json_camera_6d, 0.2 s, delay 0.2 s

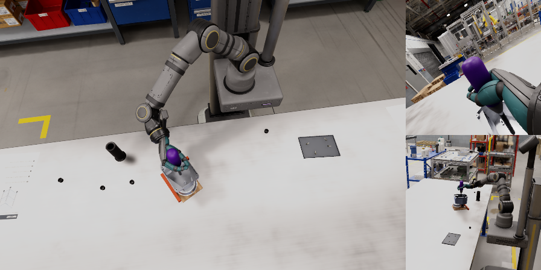R -51 91 701, 91 42 3, -37 84 -39, 0, tips 13 40 102, 18 52 103, 4 41 103. Base. Camera 870, -4 -46 -89
{"arm": {"position": [-0.051, 0.091, 0.701], "rotation": [0.183, -0.340, -0.922, -0.374, 0.844, -0.385], "gripper": 0.000, "thumb": [0.013, 0.040, 0.102], "index": [0.018, 0.052, 0.103], "middle": [0.004, 0.041, 0.103]}, "base": [0.000, 0.000, 0.000]}

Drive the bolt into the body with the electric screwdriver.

{"arm": {"position": [-0.051, 0.091, 0.700], "rotation": [0.186, -0.338, -0.923, -0.374, 0.844, -0.384], "gripper": 0.000, "thumb": [0.011, 0.044, 0.101], "index": [0.018, 0.051, 0.103], "middle": [0.004, 0.038, 0.102]}, "base": [0.000, 0.000, 0.000]}
